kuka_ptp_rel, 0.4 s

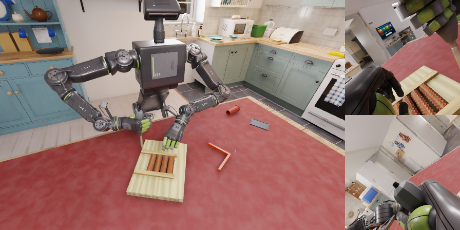R joints 47 82 -82 114 20 44 130, 353 -182 236, -26 97 2, 96 26 5, 0, tips 16 49 121, 17 60 123, 6 43 78, -10 38 74, -22 35 70. L joints 54 17 -82 98 18 -37 53, 457 -154 92, 17 -42 -89, -64 64 -42, 3, tips 17 -34 107, 18 -60 108, 6 -44 74, -10 -40 66, -21 -39 59. Torso joints 402. Base. Camera 946 -368 681, -72 37 -58, 43 90 3

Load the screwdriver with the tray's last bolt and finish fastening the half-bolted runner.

R: PTP_REL {A1 -0.44, A2 -1.31, A3 -0.08, A4 -0.71, A5 0.17, A6 -0.41, A7 -0.81}
R: GRIP(0.4)
L: GRIP(2.2)
